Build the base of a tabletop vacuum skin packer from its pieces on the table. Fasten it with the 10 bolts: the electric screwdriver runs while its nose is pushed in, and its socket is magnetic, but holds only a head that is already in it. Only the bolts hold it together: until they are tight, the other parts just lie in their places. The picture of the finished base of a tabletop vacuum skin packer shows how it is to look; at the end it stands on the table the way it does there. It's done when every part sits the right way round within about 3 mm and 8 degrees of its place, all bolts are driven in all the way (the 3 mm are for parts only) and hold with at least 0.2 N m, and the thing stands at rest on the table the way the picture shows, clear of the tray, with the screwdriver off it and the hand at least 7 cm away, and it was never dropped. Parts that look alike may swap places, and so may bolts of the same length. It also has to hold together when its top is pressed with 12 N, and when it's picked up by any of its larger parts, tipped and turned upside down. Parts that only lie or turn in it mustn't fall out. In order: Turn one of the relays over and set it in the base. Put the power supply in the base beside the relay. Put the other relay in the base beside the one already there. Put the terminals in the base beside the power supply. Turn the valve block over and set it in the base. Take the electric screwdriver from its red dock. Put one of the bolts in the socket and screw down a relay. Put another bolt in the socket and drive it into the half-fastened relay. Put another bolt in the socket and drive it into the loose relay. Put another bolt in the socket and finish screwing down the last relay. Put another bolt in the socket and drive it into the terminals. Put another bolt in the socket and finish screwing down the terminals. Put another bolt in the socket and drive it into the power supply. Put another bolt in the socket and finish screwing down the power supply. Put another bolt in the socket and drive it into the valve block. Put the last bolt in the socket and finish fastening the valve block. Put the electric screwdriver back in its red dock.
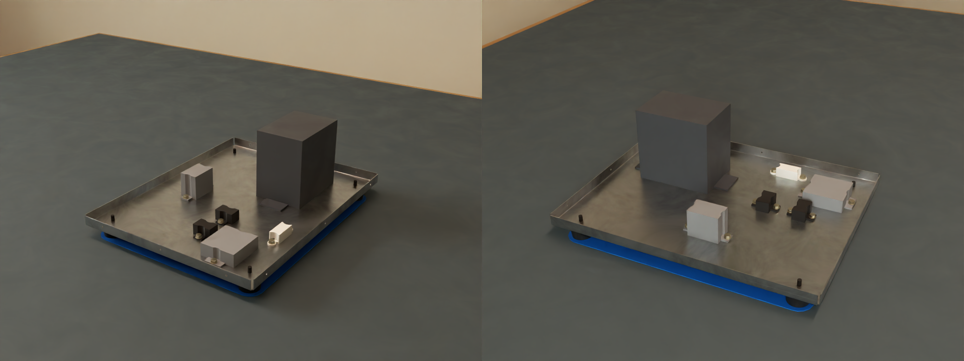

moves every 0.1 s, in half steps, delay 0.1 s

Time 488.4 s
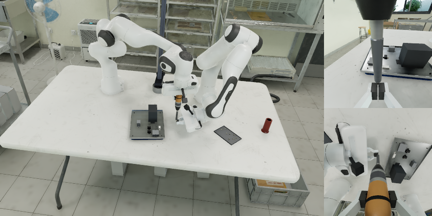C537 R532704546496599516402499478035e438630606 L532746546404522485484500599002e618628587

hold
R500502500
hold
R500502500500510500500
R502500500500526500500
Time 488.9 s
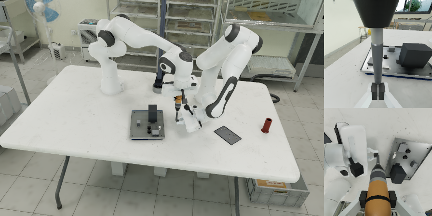C537 R532705546496599517402499481035e438630606 L532746546404522485484500599002e618628587

R502500500500536500500
R500500500500538500500
R500500500500536500500
R500500500500536500500
R500500498500538500500
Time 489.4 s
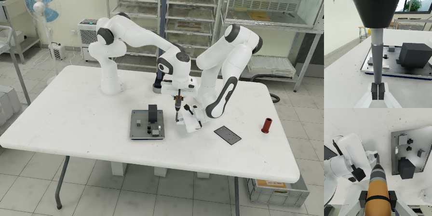C537 R532705546502599517401499516035e438628608 L532747546404522485484500599001e618628587

R500500498500538500500
R500500498500536500500
R500500500500536500500
R500500500500538500500
R500500500500538500500
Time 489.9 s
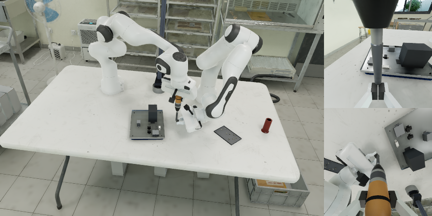C537 R532705546507599515413499550035e437626610 L532747546404522485484500599001e618628587

R498500500500536498500
R498500500500536500500
R500500500500536500500
R502500500500536500500
R500500500500528500500
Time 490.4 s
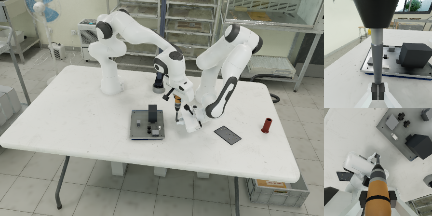C537 R532705545513598512436499577035e436623613 L532747546404522485484500599001e618628587

hold
hold
hold
R500500498500500500500
hold
hold
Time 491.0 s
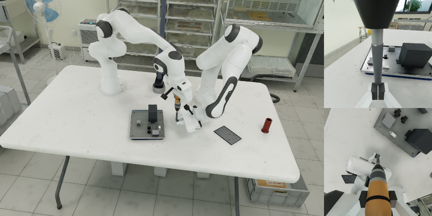C537 R532705545513599511441499580035e436623614 L532747546404522485484500599001e618628587

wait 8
R500498500
hold
hold
hold
hold
hold
hold
hold
